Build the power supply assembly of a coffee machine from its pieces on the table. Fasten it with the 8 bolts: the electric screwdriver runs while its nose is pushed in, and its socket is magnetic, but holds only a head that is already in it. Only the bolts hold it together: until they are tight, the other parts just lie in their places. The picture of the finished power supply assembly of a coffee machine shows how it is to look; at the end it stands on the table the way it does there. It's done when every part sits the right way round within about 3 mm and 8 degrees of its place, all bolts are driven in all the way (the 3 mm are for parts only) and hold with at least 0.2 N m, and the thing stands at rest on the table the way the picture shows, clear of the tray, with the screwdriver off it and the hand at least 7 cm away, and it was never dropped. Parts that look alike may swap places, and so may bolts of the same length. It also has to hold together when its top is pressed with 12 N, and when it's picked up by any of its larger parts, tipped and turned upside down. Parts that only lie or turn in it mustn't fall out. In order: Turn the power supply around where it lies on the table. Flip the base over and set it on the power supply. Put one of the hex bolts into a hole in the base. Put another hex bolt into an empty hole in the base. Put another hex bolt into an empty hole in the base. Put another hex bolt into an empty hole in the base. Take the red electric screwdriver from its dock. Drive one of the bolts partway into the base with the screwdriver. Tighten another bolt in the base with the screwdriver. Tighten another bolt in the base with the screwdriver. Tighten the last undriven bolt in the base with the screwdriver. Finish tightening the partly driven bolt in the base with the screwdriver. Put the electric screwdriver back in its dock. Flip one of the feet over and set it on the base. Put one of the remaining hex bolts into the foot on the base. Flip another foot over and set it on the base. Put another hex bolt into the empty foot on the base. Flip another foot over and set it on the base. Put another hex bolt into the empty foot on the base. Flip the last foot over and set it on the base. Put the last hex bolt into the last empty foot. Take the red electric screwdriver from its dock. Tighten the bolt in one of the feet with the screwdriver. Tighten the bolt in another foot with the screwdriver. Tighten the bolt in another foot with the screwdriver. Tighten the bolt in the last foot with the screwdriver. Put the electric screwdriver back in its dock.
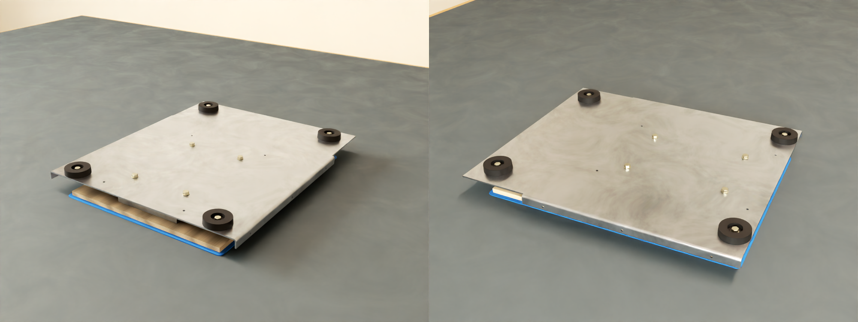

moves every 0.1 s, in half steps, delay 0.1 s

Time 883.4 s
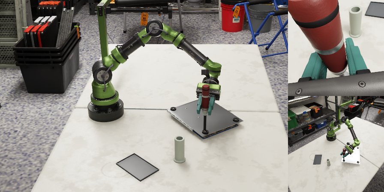C528 R550719621472544415405500532034e505654696

R499502502
hold
hold
R498506501
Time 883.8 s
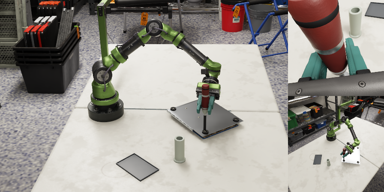C528 R550719621472544415405501532034e505654696

hold
hold
hold
hold
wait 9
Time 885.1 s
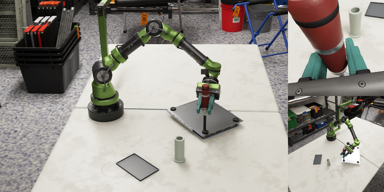C528 R550719621472544415405501532034e505653696

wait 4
R500502500
R502500501
R502498501
hold
